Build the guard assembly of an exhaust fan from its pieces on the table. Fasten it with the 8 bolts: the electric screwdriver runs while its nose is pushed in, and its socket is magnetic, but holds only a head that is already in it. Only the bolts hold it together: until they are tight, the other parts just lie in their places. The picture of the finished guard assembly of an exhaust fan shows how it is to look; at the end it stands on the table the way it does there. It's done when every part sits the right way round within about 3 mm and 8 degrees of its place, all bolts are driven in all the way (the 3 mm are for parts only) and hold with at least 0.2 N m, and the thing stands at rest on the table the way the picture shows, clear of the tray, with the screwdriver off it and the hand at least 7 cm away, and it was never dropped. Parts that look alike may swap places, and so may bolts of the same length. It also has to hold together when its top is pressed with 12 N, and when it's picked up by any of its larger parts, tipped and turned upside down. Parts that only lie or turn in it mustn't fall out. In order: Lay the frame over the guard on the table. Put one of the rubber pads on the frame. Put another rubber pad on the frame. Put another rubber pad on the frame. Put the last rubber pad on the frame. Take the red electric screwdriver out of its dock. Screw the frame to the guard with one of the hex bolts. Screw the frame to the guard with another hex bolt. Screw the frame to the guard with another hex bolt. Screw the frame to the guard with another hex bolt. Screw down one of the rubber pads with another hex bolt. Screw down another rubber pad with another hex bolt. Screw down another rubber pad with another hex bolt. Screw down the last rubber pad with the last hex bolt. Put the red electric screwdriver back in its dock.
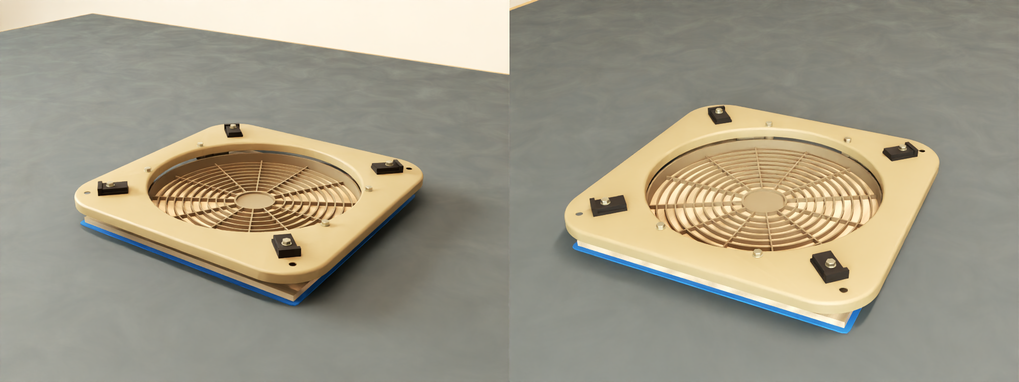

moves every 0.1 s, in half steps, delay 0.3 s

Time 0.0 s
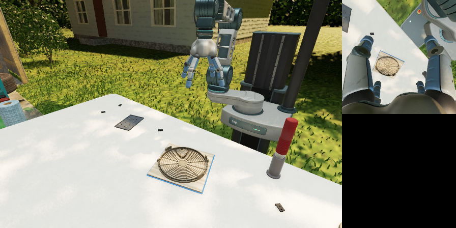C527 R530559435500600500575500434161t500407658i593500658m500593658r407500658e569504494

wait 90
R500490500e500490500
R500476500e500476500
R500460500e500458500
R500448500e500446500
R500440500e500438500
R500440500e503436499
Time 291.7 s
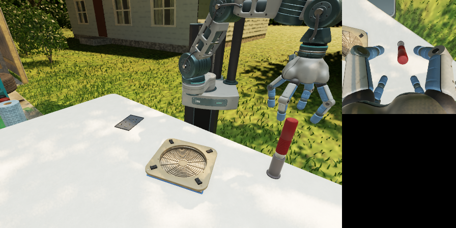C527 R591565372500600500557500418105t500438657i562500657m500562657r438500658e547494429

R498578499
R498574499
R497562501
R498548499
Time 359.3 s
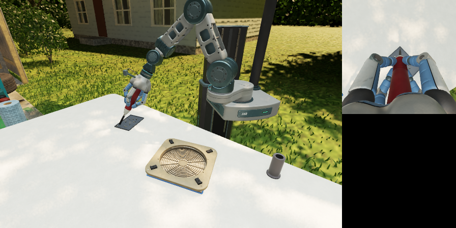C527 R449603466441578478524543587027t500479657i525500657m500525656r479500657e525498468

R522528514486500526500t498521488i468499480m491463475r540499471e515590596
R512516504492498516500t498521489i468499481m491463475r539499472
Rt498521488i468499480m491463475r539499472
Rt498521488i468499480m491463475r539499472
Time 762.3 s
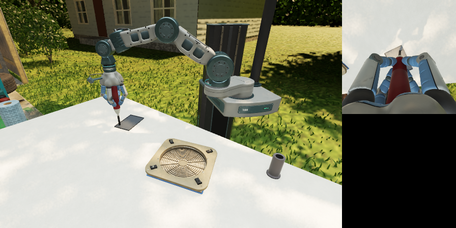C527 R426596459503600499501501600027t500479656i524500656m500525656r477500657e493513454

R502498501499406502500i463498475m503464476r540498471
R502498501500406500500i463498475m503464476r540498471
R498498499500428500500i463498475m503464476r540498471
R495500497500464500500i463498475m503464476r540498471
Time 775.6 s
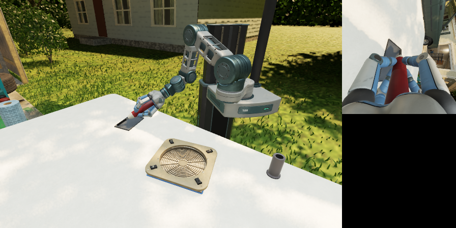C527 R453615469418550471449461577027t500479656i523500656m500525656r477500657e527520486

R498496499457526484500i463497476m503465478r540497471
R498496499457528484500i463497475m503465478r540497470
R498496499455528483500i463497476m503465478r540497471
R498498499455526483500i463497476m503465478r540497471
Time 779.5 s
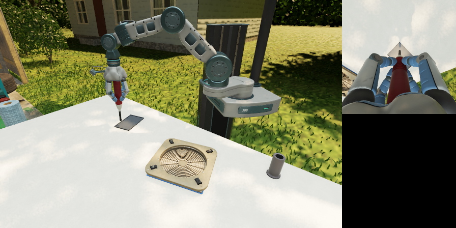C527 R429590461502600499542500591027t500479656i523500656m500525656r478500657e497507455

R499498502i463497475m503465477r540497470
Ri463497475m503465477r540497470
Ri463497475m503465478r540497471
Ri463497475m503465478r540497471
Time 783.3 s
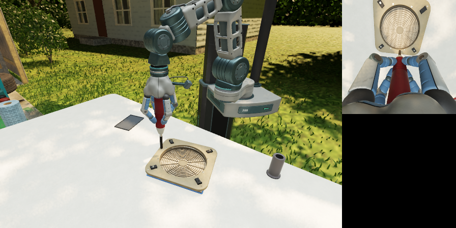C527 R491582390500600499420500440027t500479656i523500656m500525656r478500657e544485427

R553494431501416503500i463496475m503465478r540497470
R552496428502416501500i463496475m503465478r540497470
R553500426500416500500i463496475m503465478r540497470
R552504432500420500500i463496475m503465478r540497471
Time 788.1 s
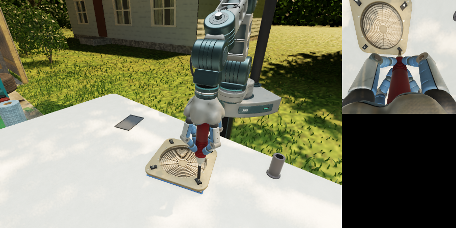C527 R520586358499600500545500410027t500479656i523500656m500525656r478500657e552487414

Ri463496475m503465478r540496470
Ri463496475m503465478r540496470
R501496503i463496475m503465478r540496470
Ri463496475m503465478r540496471
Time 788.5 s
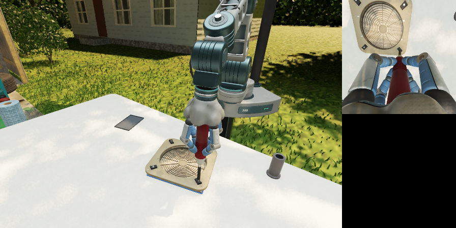C527 R520587358499600500545500410027t500479656i523500656m500525656r478500657e551487413

Ri463496475m503465478r540496471
Ri463496475m503465478r540496470
Ri463496475m503465478r540496470
R500498500i463496475m503465478r540496470
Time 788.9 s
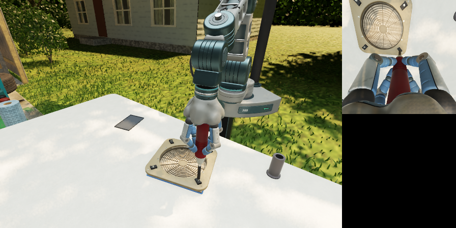C527 R520587358499600500545500410027t500479656i523500656m500525656r478500657e552487414

R500500500i462496475m503465478r540496470
R503502499i462496475m503465478r540496470
R503504499i463496475m503465478r540496470
Ri463496475m503465478r540496471
Ri462496475m503465478r540496471
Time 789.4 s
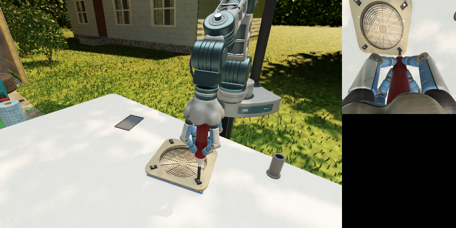C527 R520587358499600500545500410027t500479656i523500656m500525656r478500657e551487413

Ri462496475m503465478r540496471
Ri462496475m503465478r540496471
Ri462496475m503465478r540496471
Ri462496475m503465478r540496471
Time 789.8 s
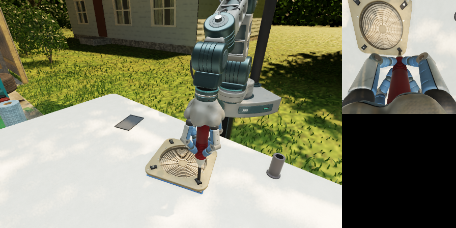C527 R520588358499600500545500410027t500479656i523500656m500525656r478500657e551487413

Ri462496475m503465478r540496471
Ri462496475m503465478r540496471
R503498499i462496475m503465478r540496471
Ri462496475m503465478r540496471
R501500503500498500500i462496475m503465478r540496471
Ri462496475m503465478r540496471
R496498503i462496475m503465478r540496471
R496498498i462496475m503465478r540496471
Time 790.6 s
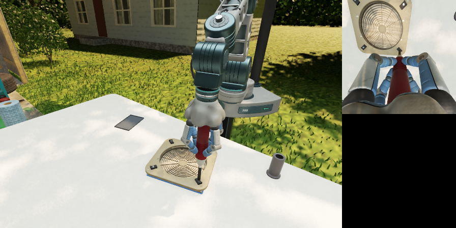C527 R520588358499600500545500411027t500479656i523500656m500525656r478500657e551487413

Ri462496475m503465478r540496471
R499500497i462496475m503465478r540496471
R502500496i462496475m503465478r540496471
R504500497i462496475m503465478r540496470
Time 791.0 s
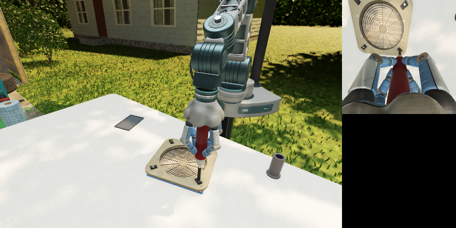C527 R520588358499600500545500411027t500479656i523500656m500525656r478500657e551488413

R504498500i462496475m503465478r540496471
R504498505i462496475m503465478r540496471
R503500506i462496475m503465478r540496471
R499498506i462496475m503465478r540496471
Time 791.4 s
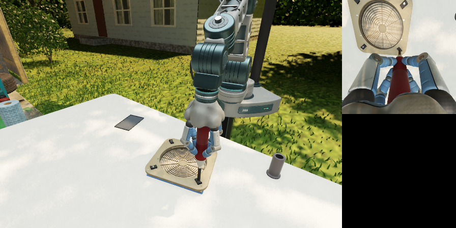C527 R520588357499600500545500411027t500479656i523500656m500525656r478500657e551488412

R496498503i462496475m503465478r540496471
Ri462496474m503465478r540496470
R499498497i462496474m503465478r540496470
Ri462496475m503465479r540496471
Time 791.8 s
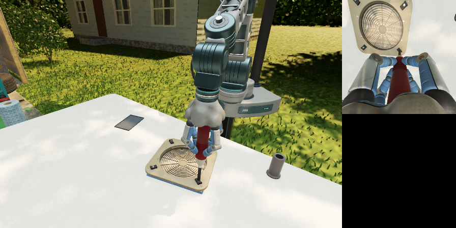C527 R520588358499600500545500411027t500479656i523500656m500525656r478500657e551487413

Ri462496475m503465479r540496471
Ri462496475m503465478r540496471
Ri462496475m503465478r540496471
Ri462496475m503465478r540496471
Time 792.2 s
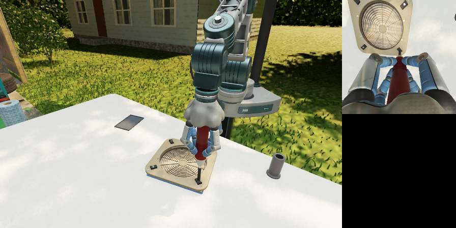C527 R520588358499600500545500411027t500479656i523500656m500525656r478500657e551488413

Ri462496475m503465478r540496471
Ri462496475m503465478r540496471
R500502500i462496475m503465478r540496471
R500506500i462496475m503465478r540496471
R500508500i462496475m503465478r540496471
R500508500i462496475m503465478r540496471
R500508500i462496475m503465478r540496471
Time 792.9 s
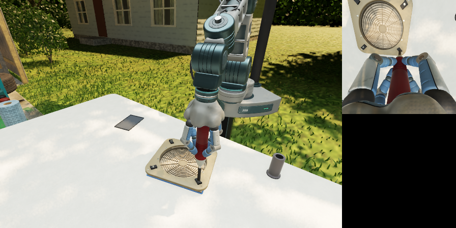C527 R520588358499600500545500411027t500479656i523500656m500525656r478500657e551488413

Ri462496475m503465478r540496471
Ri463496475m503465478r540496471
Ri463496475m503465478r540496471
R502506501i462496475m503465478r540496471
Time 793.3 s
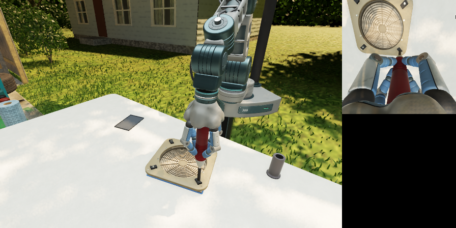C527 R520589358499600499545500411027t500479656i523500656m500525656r478500657e551488412

Ri463496475m503465478r540496471
Ri463496475m503465478r540496471
R500508500i463496475m503465478r540496471
Ri462496475m503465478r540496471
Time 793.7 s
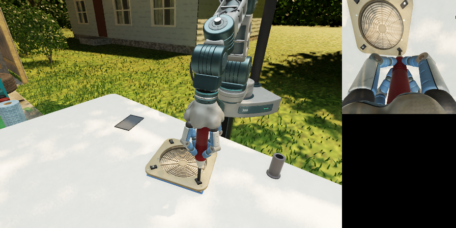C527 R520589358499600499545500411027t500479656i523500656m500525656r478500657e551488412

Ri463496475m503465478r540496471
Ri463496476m503465478r540496471
Ri463496476m503465478r540496471
Ri463496475m503465478r540496471
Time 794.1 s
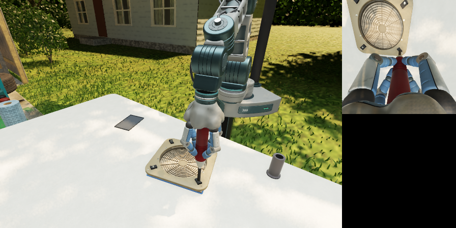C527 R520590357499600499545500411027t500479656i523500656m500525656r478500657e551488412

Ri463496475m503465478r540496471
R502508501i463496475m503465478r540496471
Ri463496475m503465478r540496471
Ri463496475m503465478r540496471
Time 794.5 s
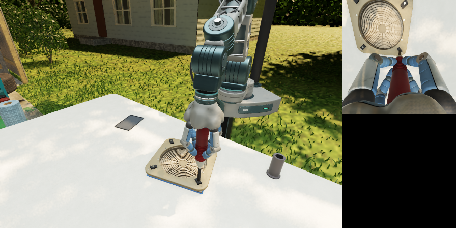C527 R520590357499600499545500411027t500479656i523500656m500525656r478500657e551488412

Ri463496475m503465478r540496471
Ri463496475m503465478r540496471
Ri463496475m503465478r540496471
R499508502i463496475m503465478r540496471
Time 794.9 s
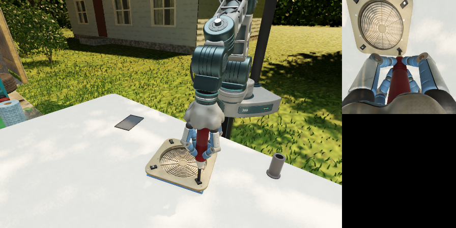C527 R520590357499600499545500411027t500479656i523500656m500525656r478500657e551488412

Ri463496475m503465478r540496471
Ri463496475m503465478r540496471
Ri463496475m503465478r540496471
Ri463496475m503465478r540496471
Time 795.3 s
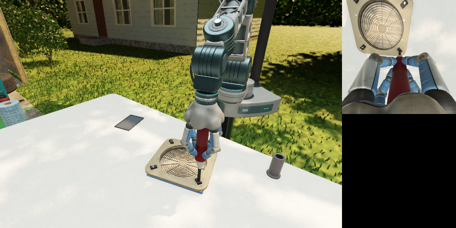C527 R520590358499600499545500411027t500479656i523500656m500525656r478500657e551488412

Ri463496475m503465478r540496471
R502508501i463496475m503465478r540496471
Ri463496475m503465478r540496471
Ri463496475m503465478r540496471
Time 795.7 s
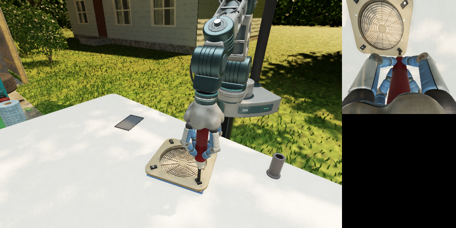C527 R520590358499600499545500411027t500479656i523500656m500525656r478500657e551488412

R500506500i463496475m503465478r540496471
Ri463496475m503465478r540496471
Ri463496475m503465478r540496471
Ri463496475m503465478r540496471
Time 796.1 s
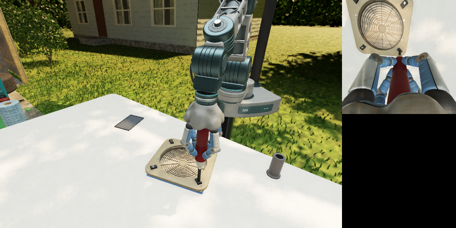C527 R520590358499600499545500411027t500479656i523500656m500525656r478500657e551488412

Ri463496475m503465478r540496471
Ri463496476m503465478r540496471
Ri463496476m503465478r540496471e510502490
Ri463496476m503465478r540496471
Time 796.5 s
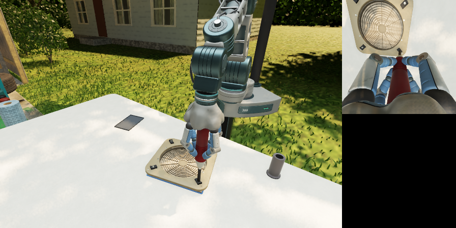C527 R520590358499600499546500411027t500479656i523500656m500525656r478500657e551488412

Ri463496476m503465478r540496471
Ri463496476m503465478r540496471
R500508500i463496476m503465478r540496471
Ri463496476m503465478r540496471
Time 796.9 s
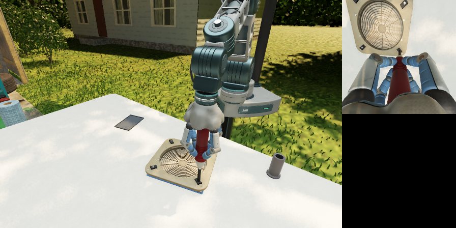C527 R520590358499600500545500411027t500479656i523500656m500525656r478500657e552488411

Ri463496476m503465478r540496471
Ri463496476m503465478r540496471
Ri463496476m503465478r540496471
Ri463496476m503465478r540496471
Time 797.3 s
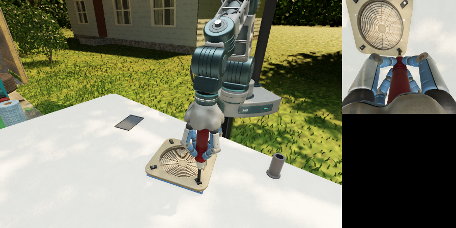C527 R520591358499600499545500411027t500479656i523500656m500525656r478500657e552488411

Ri463496476m503465478r540496471
Ri463496476m503465478r540496471
R500508500i463496476m503465478r540496471
Ri463496476m503465478r540496471
Rt501522488i463496476m503465478r540496471
Ri463496476m503465478r540496471
Ri464496476m503465478r540496471
Ri463496476m503465478r540496471
Ri463496476m503465478r540496471
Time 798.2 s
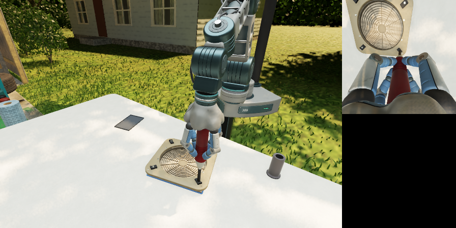C527 R520591358499600500545500411027t500479656i523500656m500525656r478500657e552488411

Ri463496476m503465478r540496471
Ri463496476m503465478r540496471
Ri463496476m503465478r540496471
Ri463496476m503465478r540496471
Ri463496476m503465478r540496471
Ri463496476m503465478r540496471
Ri463496476m503465478r540496471
Ri463496476m503465478r540496471
Rt501523488i463496476m503465478r540496471
Rt501523488i463496476m503465478r540496471
Ri463496476m503465478r540496471
Rt501522488i463496476m503465478r540496471
Rt501522488i463496476m503465478r540496471
Ri463495476m503465478r540496471
Ri463495476m503465478r540496471
Ri463495476m503465478r540496471
Ri463495476m503465478r540496471
Ri463495476m503465478r540496471
Ri463495476m503465478r540496471
Ri463495476m503465478r540496471
Ri463495476m503465478r540496471
Ri463495476m503465478r540496471
Ri463495476m503465478r540496471
Ri463495476m503465478r540496471
Ri463495476m503465478r540496471
Ri463495476m503465478r540496471
Ri463495476m503465478r540496471
Ri463495476m503465478r540496471
Ri463495476m503465478r540496471
Ri463495476m503465478r540496471
Ri463495476m503465478r540496471
R500500500i463495476m503465478r540496471
R502480501i463495476m503465478r540496471
R508458502i463495476m503465478r540496471
R522438505500496500500i462495474m503465478r540496471
R543432509500490500500i462495474m503465478r540496471
R566448512500484500500i462495474m503465478r540496471
R585468516500480500500i462495474m503465478r540496471
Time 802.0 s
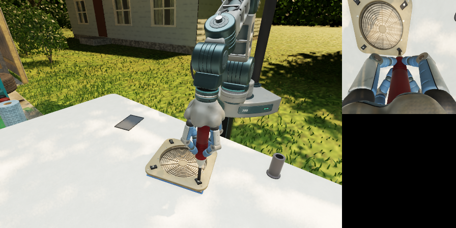C527 R521585358499600500545500411027t500479656i523500656m500525656r478500657e555486415

R594478518500478500500i462495474m503465478r540496471
R593480520500478500500i462495474m503465478r540496471
R591482521500478500500i462495474m503465478r540496471
R591482521500478500500i462495474m503465478r540496471
